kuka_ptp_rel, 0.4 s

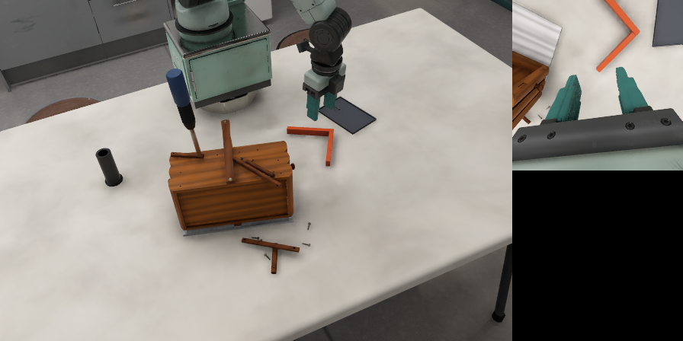R joints -6 39 20 112 -20 39 18, 396 127 170, -10 -3 -99, -35 94 0, 50. Camera 1240 -337 920, -67 22 -70, 39 92 -8

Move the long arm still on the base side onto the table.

PTP_REL {A1 11.65, A2 -3.82, A3 1.29, A4 -1.12, A5 0.29, A6 3.02, A7 -13.90}
